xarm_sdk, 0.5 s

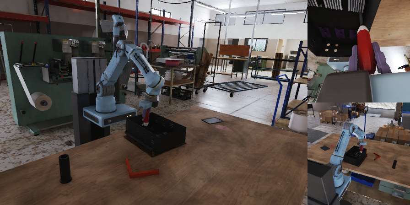R 583 -55 189, -20 -5 -98, 25 -97 0, 27. Base. Camera 1338 -778 559, -67 69 -28, 70 71 4
arm.set_servo_cartesian([583.1, -54.9, 189.2, -179.9, 12.1, 14.7])
arm.set_gripper_position(316)
base.move(0.0, 0.0, 0.0)

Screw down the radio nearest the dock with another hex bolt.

arm.set_servo_cartesian([583.2, -54.9, 184.9, -179.9, 12.1, 14.6])
arm.set_gripper_position(3)
base.move(0.0, -0.1, 0.0)
